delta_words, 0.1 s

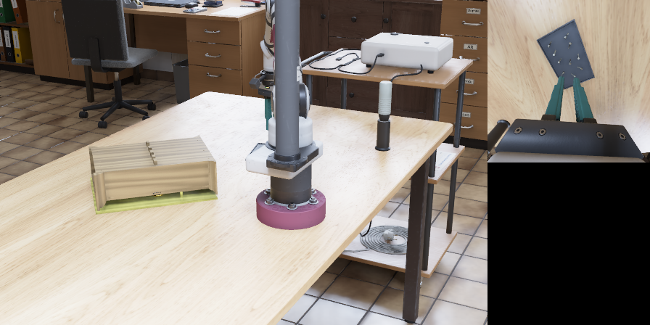R 71 680 2087, 0 100 0, -70 0 72, 18. Camera 1517, -1 35 93, 100 2 0

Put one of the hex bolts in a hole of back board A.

R right 2 down 14 near 3 cw 9
